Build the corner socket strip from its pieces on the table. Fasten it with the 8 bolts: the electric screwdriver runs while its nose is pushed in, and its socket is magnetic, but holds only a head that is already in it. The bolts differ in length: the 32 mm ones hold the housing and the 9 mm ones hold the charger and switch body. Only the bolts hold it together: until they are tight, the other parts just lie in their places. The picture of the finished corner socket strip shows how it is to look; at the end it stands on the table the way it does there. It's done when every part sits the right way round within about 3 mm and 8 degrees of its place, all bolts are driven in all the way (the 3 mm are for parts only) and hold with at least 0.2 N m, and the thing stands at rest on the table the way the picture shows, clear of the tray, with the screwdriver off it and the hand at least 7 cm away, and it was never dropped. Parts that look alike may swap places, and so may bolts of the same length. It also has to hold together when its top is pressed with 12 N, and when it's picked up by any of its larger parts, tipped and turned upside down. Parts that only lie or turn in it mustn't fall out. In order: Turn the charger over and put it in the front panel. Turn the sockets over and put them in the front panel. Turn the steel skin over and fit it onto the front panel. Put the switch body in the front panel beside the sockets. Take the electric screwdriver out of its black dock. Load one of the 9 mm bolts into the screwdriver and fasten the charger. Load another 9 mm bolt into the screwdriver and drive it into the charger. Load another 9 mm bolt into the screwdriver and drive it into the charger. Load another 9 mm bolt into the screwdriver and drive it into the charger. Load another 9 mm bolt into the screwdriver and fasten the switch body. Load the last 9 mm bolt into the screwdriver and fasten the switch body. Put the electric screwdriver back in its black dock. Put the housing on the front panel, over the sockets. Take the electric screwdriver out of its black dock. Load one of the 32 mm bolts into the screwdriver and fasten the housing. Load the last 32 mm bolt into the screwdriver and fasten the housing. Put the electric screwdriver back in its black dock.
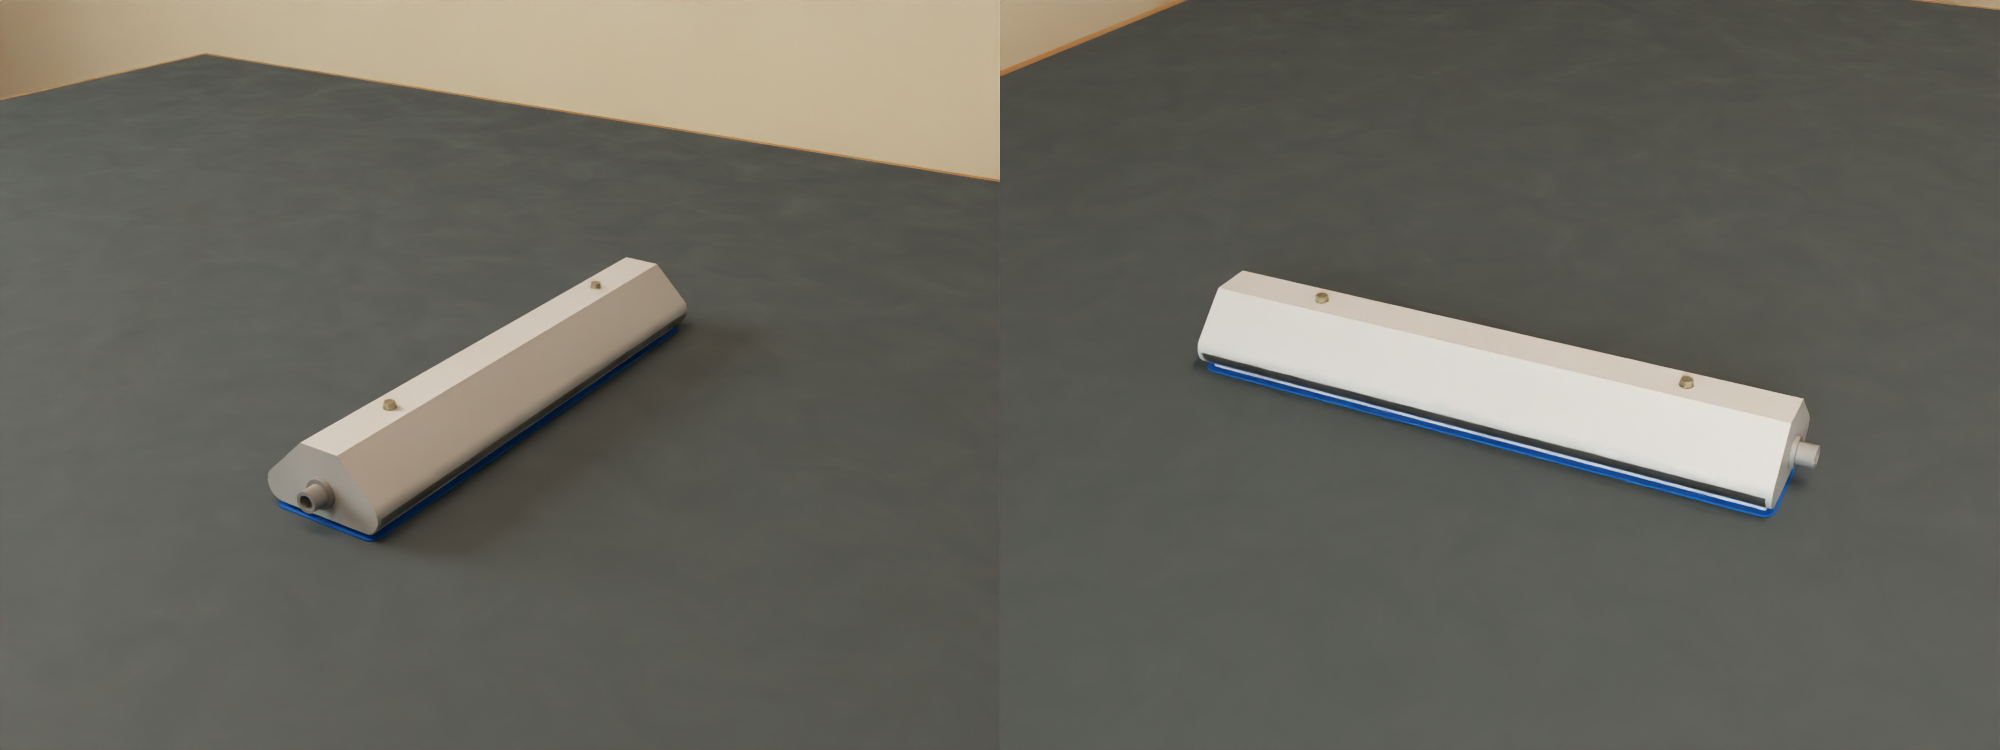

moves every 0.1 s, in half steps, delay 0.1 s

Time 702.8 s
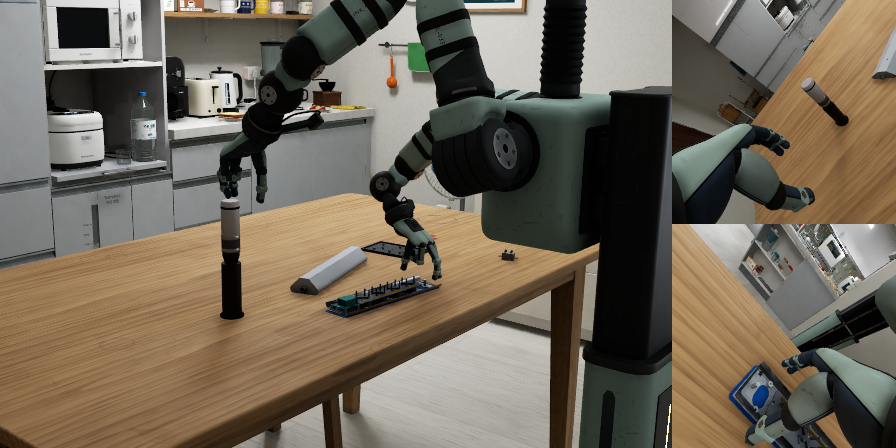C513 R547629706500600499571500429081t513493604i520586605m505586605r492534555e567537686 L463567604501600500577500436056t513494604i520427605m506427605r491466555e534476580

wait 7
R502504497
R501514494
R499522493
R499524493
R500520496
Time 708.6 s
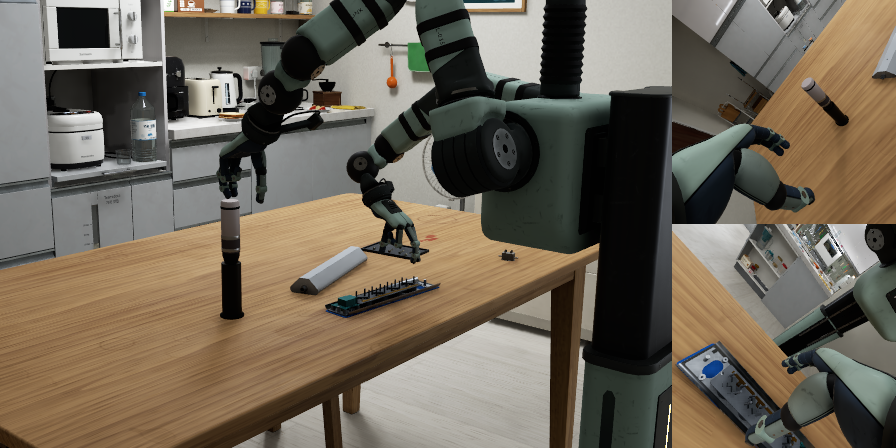C513 R534616692500600499571500429081t513493604i520586605m505586605r492534555e564527680 L463567604501600500577500436056t513494604i520427605m506427605r491466555e534476580

hold
hold
hold
hold
hold
hold
hold
hold
hold
hold
hold
hold
R501498498
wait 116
B500495500
B502484500
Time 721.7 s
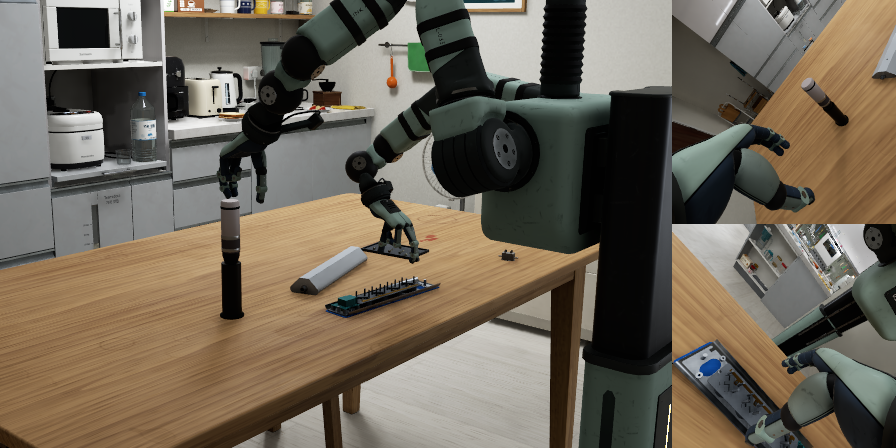C513 R534616692500600499571500429081t513493604i520586605m505586605r492534555e564527680 L463567604501600500577500436056t513494604i520427605m506427605r491466555e534476580

B504468500
B505455500
B505447500
B505445499
B505450500
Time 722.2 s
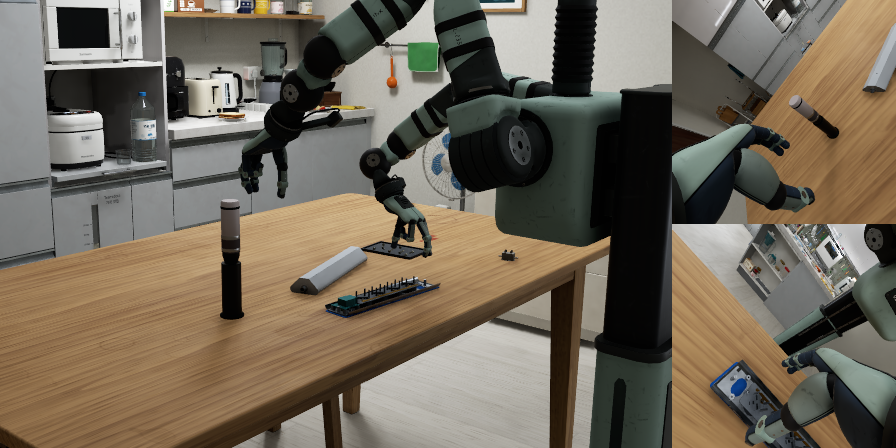C513 R544616707500600499571500429081t513493604i520586605m505586605r492534555e574527695 L473567619501600500577500436056t513494604i520427605m506427605r491466555e544476595

B504460500
B503474500
hold
hold
hold
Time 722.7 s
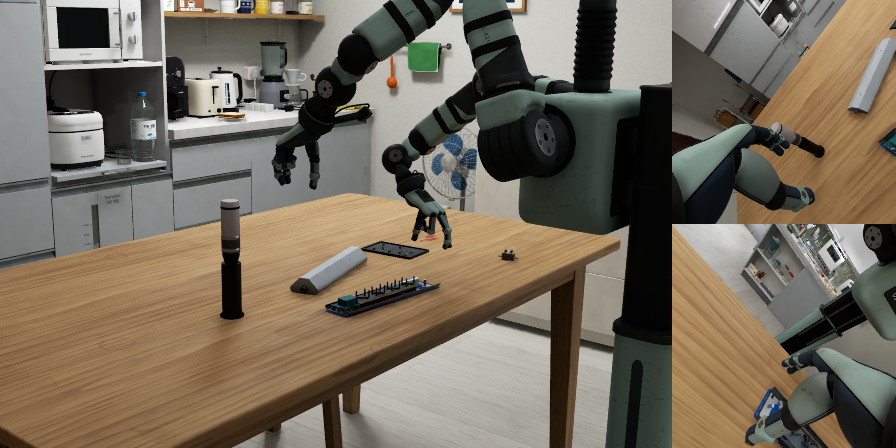C513 R555616722499600499571500429081t513493604i520586605m505586605r492534555e584527709 L484567635500600500577500436056t513494604i520427605m506427605r491466555e554476609

hold
hold
hold
hold
hold
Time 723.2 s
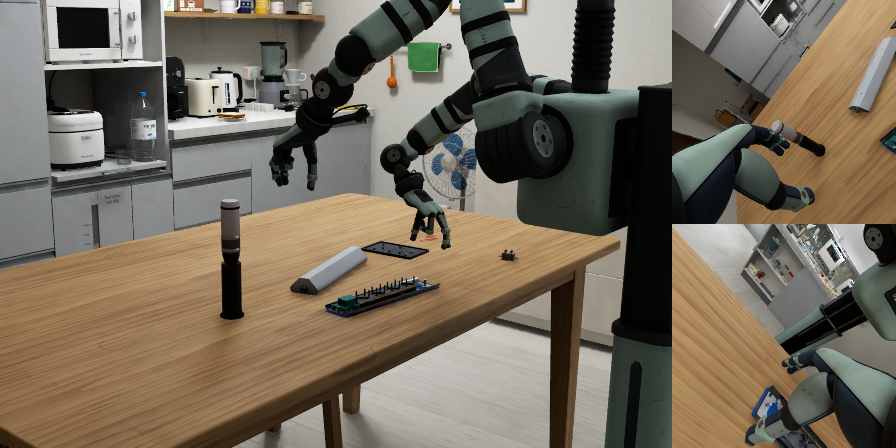C513 R554616721500600499571500429081t513493604i520586605m505586605r492534555e584527709 L483567633500600500577500436056t513494604i520427605m506427605r491466555e554476609

hold
hold
hold
hold
Ri499500500m500494500
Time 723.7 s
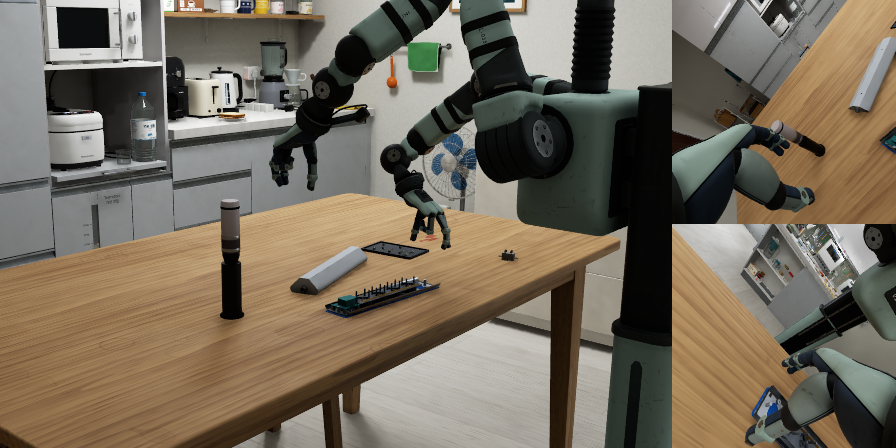C513 R554616721500600499571500429081t513493604i520586605m505586605r492534555e584527709 L483567633501600500577500436056t513494604i520427605m506427605r491466555e554476609

Rt500499500i497501500m499474494
Rt500498499i494502499m499456476
Rt500497499i494502499m500459462
Rm501477468
Rm501493482
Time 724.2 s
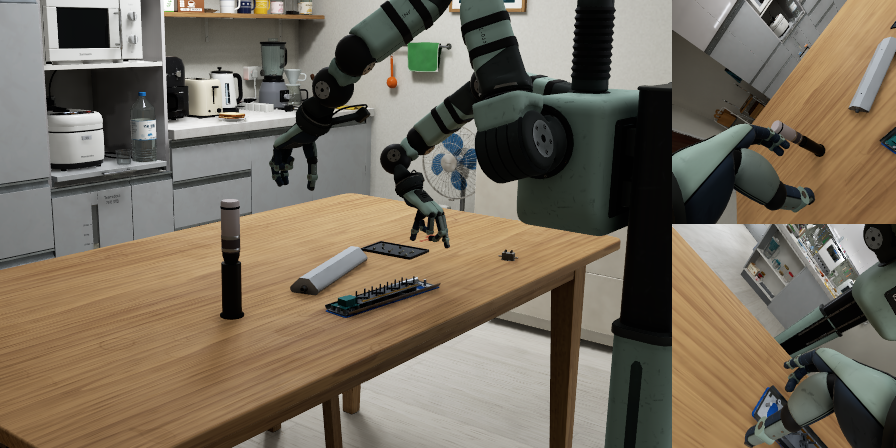C513 R554616721500600499571500429062t513491604i515588604m504544584r492534555e584527709 L483567633501600500577500436056t513494604i520427605m506427605r491466555e554476609

Rm500498494
Rm500499495
hold
hold
R504496500t500507502i500498501
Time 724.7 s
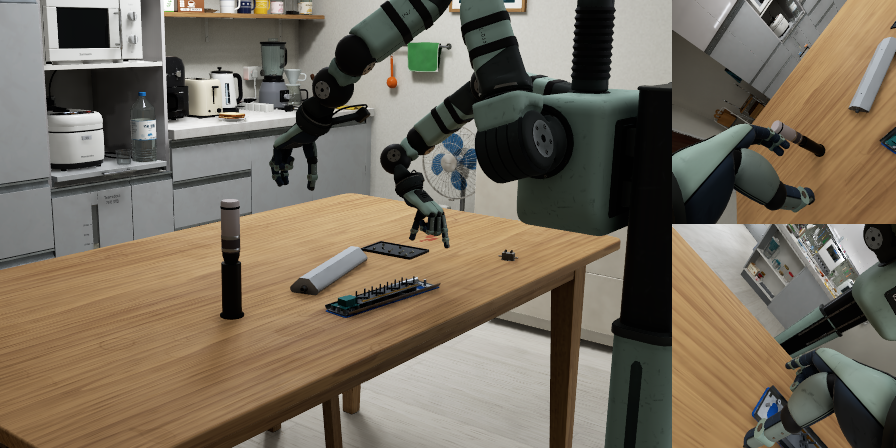C513 R554616721500600499571500429061t513489603i513589604m505536563r492534555e584527709 L483567633501600500577500436056t513494604i520427605m506427605r491466555e554476609

R510482503t500510501i500495501
R518470513500498500500t500513501i500492501
R538472530500494500500t500512500i500490501
R558484548500488500500t500511500i500490500
R570494560500486500500t500511500i500489500
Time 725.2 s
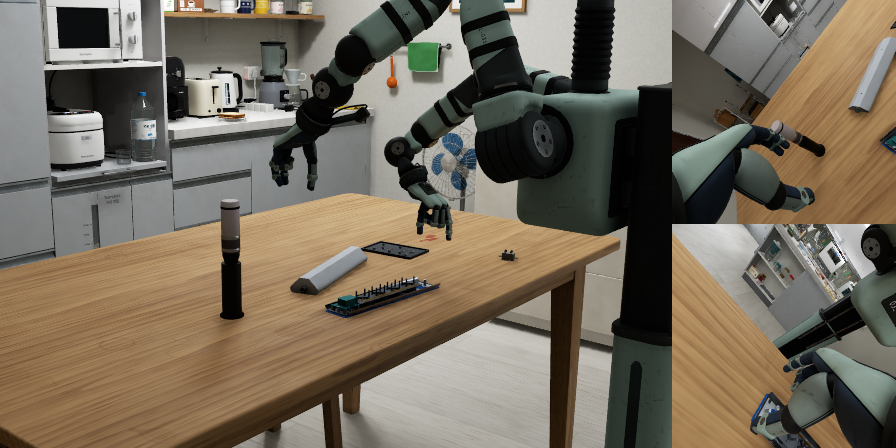C513 R558612725500600499572500431043t513502605i513580605m505536562r492534555e586523710 L483567633501600500577500436056t513494604i520427605m506427605r491466555e554476609

R574502564500484500500t500506500i500489500
R574506564500484500500t500505500i500495500
R575508563500484500500i500495500
R577510559500486500500t500504500i500495500e505528516
R580508558503486499500t501518496i501480496m500500498r500500498e505538519
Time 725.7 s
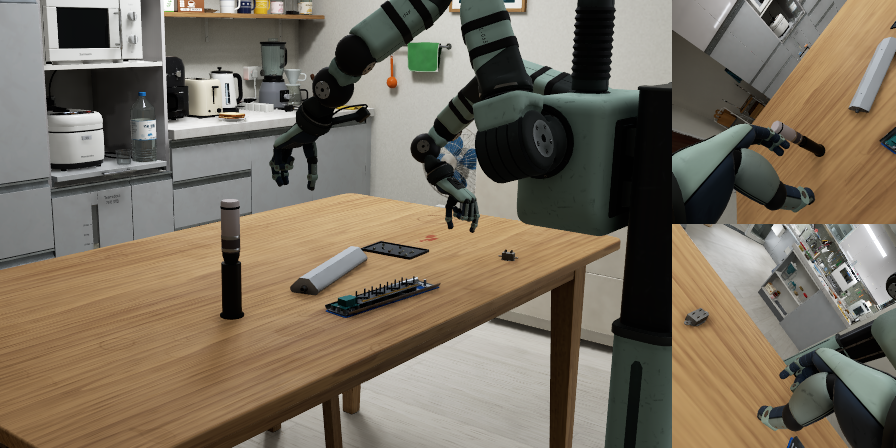C513 R576612742499600499581500441027t513513605i513568605m505536562r492534555e588522712 L483567633501600500577500436056t513494604i520427605m506427605r491466555e554476609

R579508560503484499500t503533489i504467488m500500497
R577508559500484500500t500496500i500504500m500500501r500500501e514538524
R575510558500486500500i499516504
R572514556500486500500m500500502
R564520550500486500500
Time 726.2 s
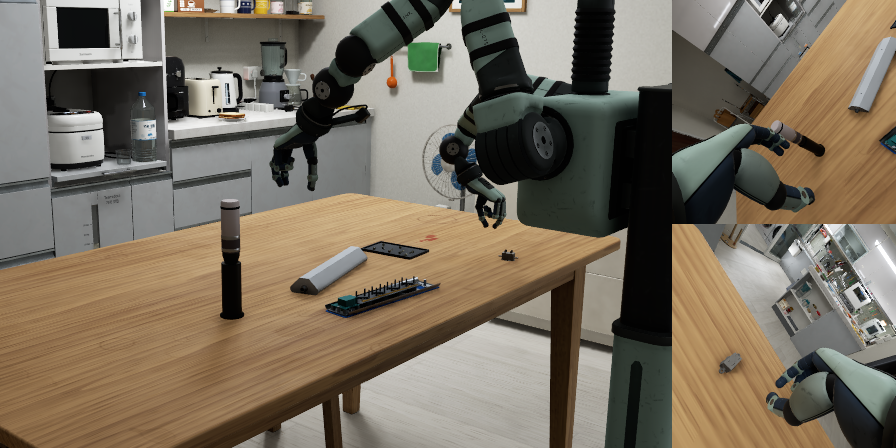C513 R596615758500600499588500453011t513523603i513557604m505536562r492534555e590532717 L483567633501600500577500436056t513494604i520427605m506427605r491466555e554476609

R553528541501488498500
R532532525503494499500
R514530508e515534515
R505516498
hold
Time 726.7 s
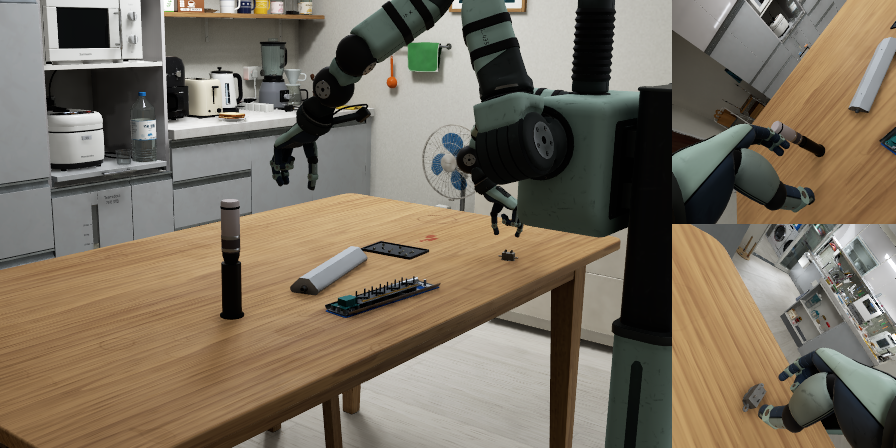C513 R607623767500600499592500460024t513514604i513564606m505536562r492534556e595541723 L483567634500600500577500436056t513494604i520427605m506427605r491466555e554476609

hold
hold
hold
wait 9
R502502497
R504514493
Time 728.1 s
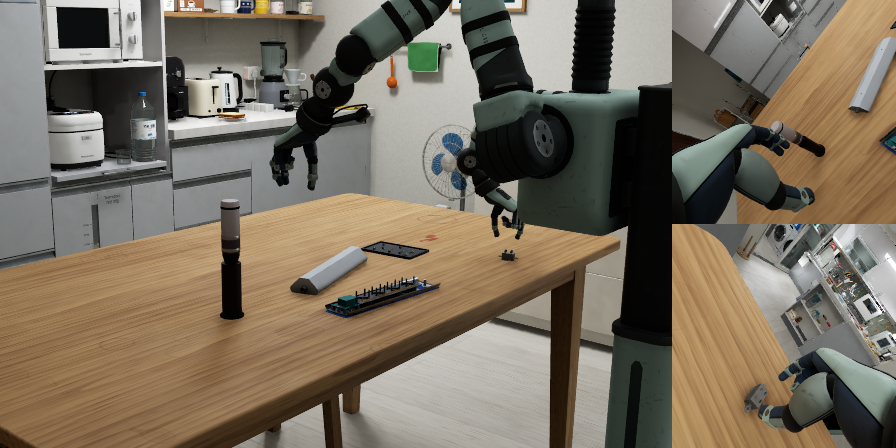C513 R607623767500600499591500460024t513513604i513564606m505536562r492534556e595541723 L483567633500600500577500436056t513494604i520427605m506427605r491466555e554476609

R509526489500502500500
R507536488
R506542490500502500500
R504538493500502500500
R502528497
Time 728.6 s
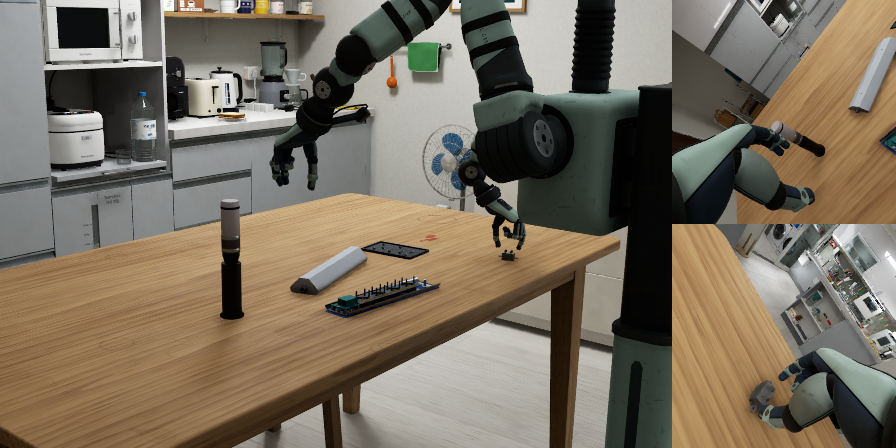C513 R609631766500600499591499459024t513513604i513564606m505536562r492534556e595546723 L483567633500600500577500436056t513494604i520427605m506427605r491466555e554476609

R502514497
hold
R500498496
Rt500501500
hold
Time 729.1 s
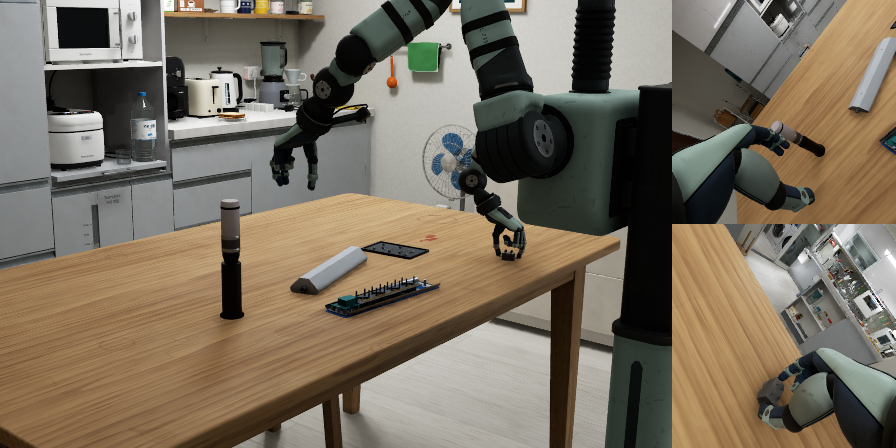C513 R609635766500600499591499458024t513513604i513565606m505536562r492534556e596549724 L483567633500600500577500436056t513494604i520427605m506427605r491466555e554476609

Rt500503501i500497500
Rt500506500i500493499
Rt500509500i500494500
Rt500505500i500494500
Rt500504499i500495499r500500499
Rt500508498i501491498m500500498r500500497
Rt500511497i501489497m500500497
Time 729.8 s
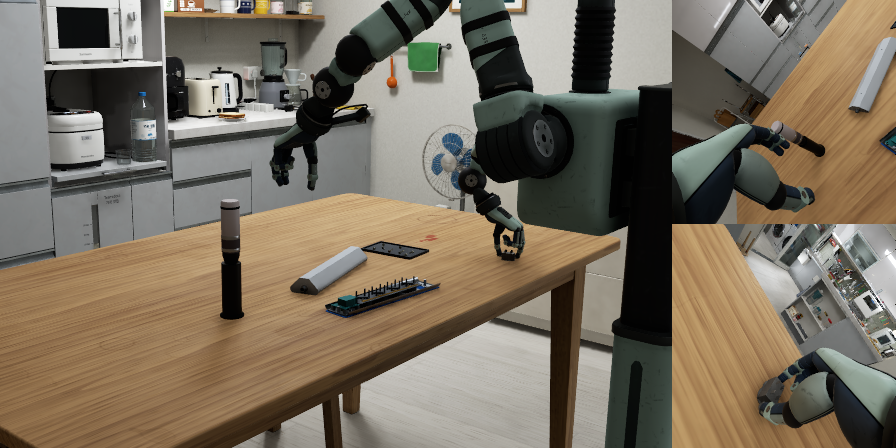C513 R608635766500600499591500458020t513516605i513562606m505536562r492534556e596549724 L483567633500600500577500436056t513494604i520427605m506427605r491466555e554476609

hold
Rt501511498m500500497r500500498
Rm500500497r500500498
R501496498r500500498
R501492498m500500497r500500498
R502484497r500500498
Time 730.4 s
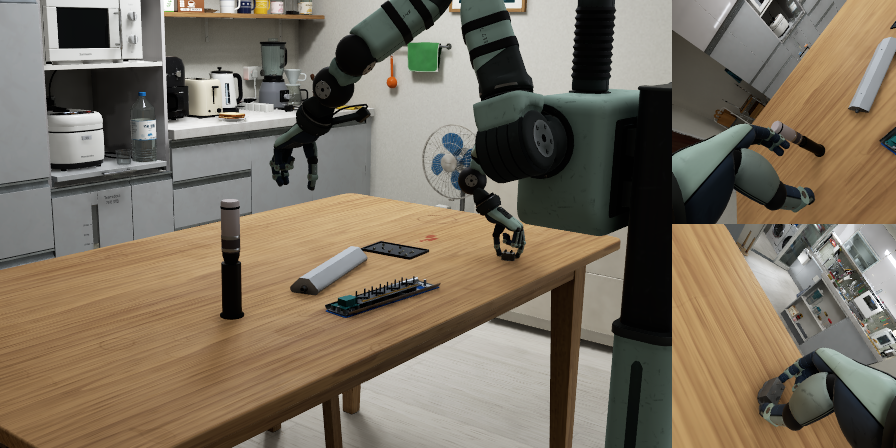C513 R608635766500600499591500458021t513516604i512562605m505536557r492534551e596549724 L483567633500600500577500436056t513494604i520427605m506427605r491466555e554476609

R502472497m500500497r500500498
R502458497r500501498
R502448497m500501498r500501498
R502444497
R502446497r500501499
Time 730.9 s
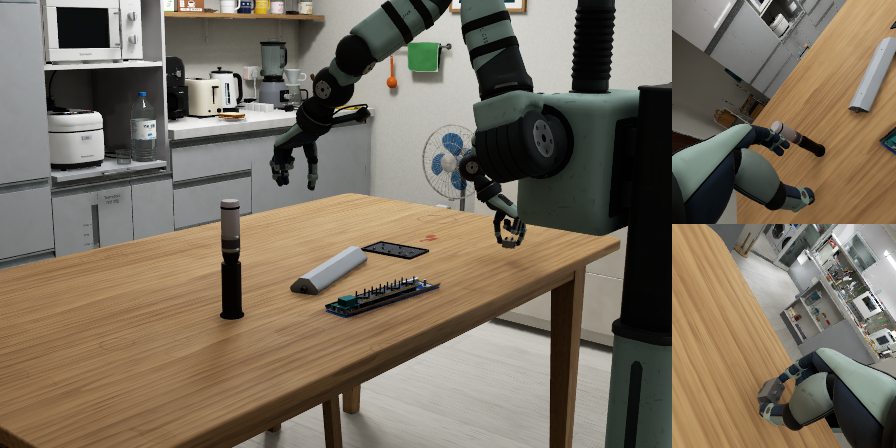C513 R609625766500600499591500458021t513516604i512562605m505537553r492535548e594543722 L483567633500600500577500436056t513494604i520427605m506427605r491466555e554476609

R502458497m500501499
R502478497r500501499
hold
hold
hold
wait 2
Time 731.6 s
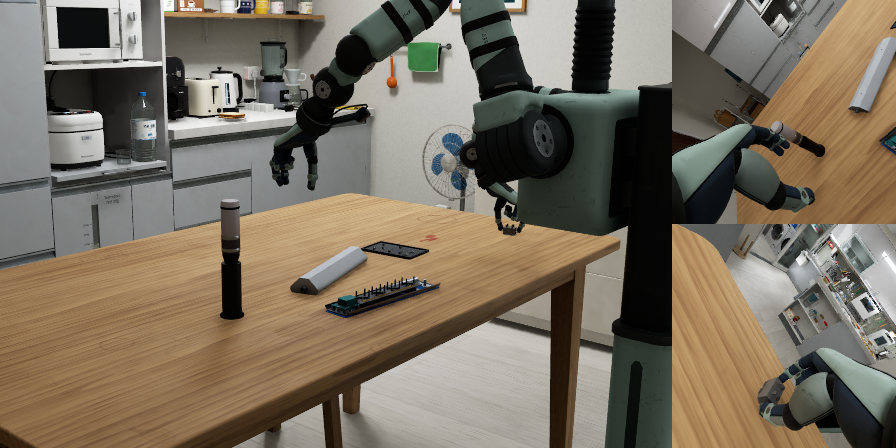C513 R609618766500600499591500458021t513516604i512562605m505538552r492536547e593538721 L483567633500600500577500436056t513494604i520427605m506427605r491466555e554476609

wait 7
R500498496500502500500
R495498493500508500500
R491498488502518501500
R486500481502526501500
R483500477500532500500
